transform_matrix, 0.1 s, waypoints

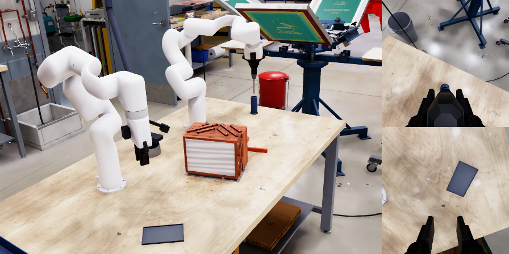R 399 -450 290, 0 0 -100, 88 -47 0, 34. L 198 728 317, -23 48 -85, 90 44 0, 32. Camera 1299 -1315 907, -57 73 -39, 80 59 -7
right matrix: 0.466 0.885 -0.001 0.399 0.885 -0.466 -0.001 -0.450 -0.002 -0.001 -1.000 0.290; gripper: 0.034
left matrix: -0.374 0.899 -0.230 0.198 0.760 0.439 0.480 0.728 0.532 0.005 -0.847 0.317; gripper: 0.032

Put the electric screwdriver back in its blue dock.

right matrix: 0.478 0.879 0.002 0.399 0.879 -0.478 0.003 -0.450 0.004 0.000 -1.000 0.290
left matrix: -0.361 0.906 -0.221 0.199 0.767 0.424 0.483 0.727 0.531 0.005 -0.848 0.276; gripper: 0.000
